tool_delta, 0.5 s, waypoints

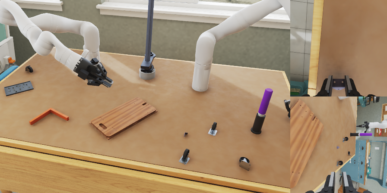R -167 636 1019, 84 50 -20, 49 -86 -11, 13. L 735 824 1030, 0 100 0, -100 0 10, 22. Camera 868, 0 57 82, 100 0 0

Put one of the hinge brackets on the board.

L426669424473493467487
